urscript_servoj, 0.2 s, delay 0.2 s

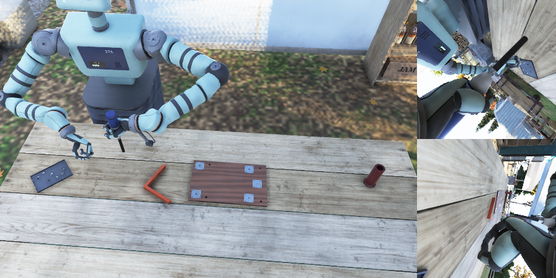R joints 39 46 -50 123 43 -51 -24, 470 -46 835, 76 10 -64, -13 99 0, 0, tips 15 34 90, 16 44 91, 6 37 57. L joints 76 77 -72 113 -15 41 -16, 489 86 1025, 62 -77 -15, 78 61 14, 0, tips 31 -54 86, 17 -29 61, 5 -28 60. Torso joints 205. Base. Camera 1201 517 1905, -63 -5 -77, -7 100 0
servoj([0.6868, 0.8009, -0.8704, 2.1464, 0.7426, -0.8823, -0.4147]) # right
rq_move(255) # right
set_thumb([0.015, 0.034, 0.090]) # right
set_index([0.016, 0.044, 0.091]) # right
set_middle([0.006, 0.037, 0.057]) # right
servoj([1.3269, 1.3470, -1.2596, 1.9636, -0.2670, 0.7105, -0.2781]) # left
rq_move(255) # left
set_thumb([0.031, -0.054, 0.086]) # left
set_index([0.017, -0.029, 0.061]) # left
set_middle([0.005, -0.028, 0.060]) # left
set_torso([0.205])
set_base([0.000, 0.000, 0.0000])

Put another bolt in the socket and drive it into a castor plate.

servoj([0.5777, 0.5089, -0.8832, 2.1190, 0.2950, -0.9914, -0.3479]) # right
set_thumb([0.015, 0.035, 0.090]) # right
set_index([0.017, 0.041, 0.089]) # right
servoj([1.3323, 1.3479, -1.2636, 1.9637, -0.2698, 0.7112, -0.2710]) # left
set_thumb([0.028, -0.063, 0.080]) # left
set_index([0.018, -0.037, 0.043]) # left
set_middle([0.005, -0.037, 0.046]) # left
set_base([0.000, 0.000, -0.0001])
